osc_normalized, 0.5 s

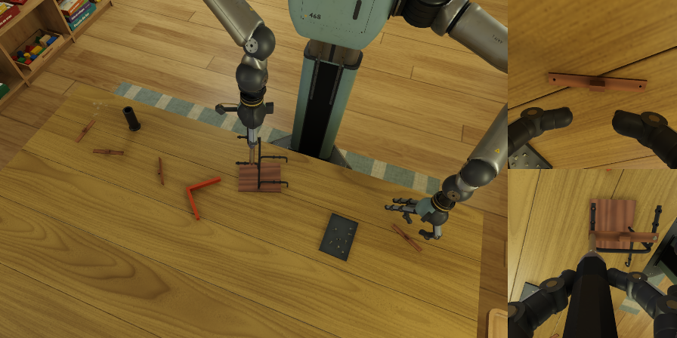R 513 -114 321, 1 0 -100, -90 -44 0, 21, tips 0 -21 144, 23 77 145, 0 18 145, -23 78 145. L 489 446 65, 14 -11 -98, 50 87 -3, 31, tips 0 25 129, 23 -103 129, 0 -24 131, -23 -102 129. Base. Camera 1101 117 1143, -50 -19 -85, -36 93 0

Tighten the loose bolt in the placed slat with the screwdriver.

[0.017, -0.003, -0.035, 0.000, 0.030, 0.000, 0.91, 0.000, 0.000, 0.000, 0.000, 0.000, 0.000, 0.000, 0.000, 0.000, 0.000, 0.000, 0.000, 0.000, 0.000, 0.000, 0.000, 0.000, 0.000, 0.50, 0.000, 0.000, 0.000, 0.000, 0.000, 0.000, 0.000, 0.000, 0.000, 0.000, 0.000, 0.000, 0.000, 0.000, 0.000]
